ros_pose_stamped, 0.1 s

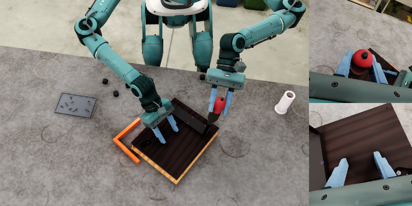R 649 -134 826, 48 39 -78, 63 -77 0, 56. L 669 9 1003, 78 -28 -56, -27 -96 11, 33. Base. Camera 1154 -239 1830, -54 6 -84, 10 100 0
right_pose: {position: {x: 0.6493, y: -0.1345, z: 0.8257}, orientation: {x: -0.889, y: -0.318, z: -0.309, w: 0.111}}
right_gripper: {position: 0.0560}
left_pose: {position: {x: 0.6691, y: 0.0093, z: 1.0030}, orientation: {x: 0.878, y: -0.096, z: 0.455, w: 0.109}}
left_gripper: {position: 0.0331}
base: {forward: 0.0000, left: 0.0000, turn_left: 0.000}

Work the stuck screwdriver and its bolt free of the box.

right_pose: {position: {x: 0.6497, y: -0.1377, z: 0.8089}, orientation: {x: -0.894, y: -0.318, z: -0.297, w: 0.106}}
right_gripper: {position: 0.0561}
left_pose: {position: {x: 0.6682, y: 0.0109, z: 1.0013}, orientation: {x: 0.881, y: -0.098, z: 0.452, w: 0.097}}
left_gripper: {position: 0.0105}
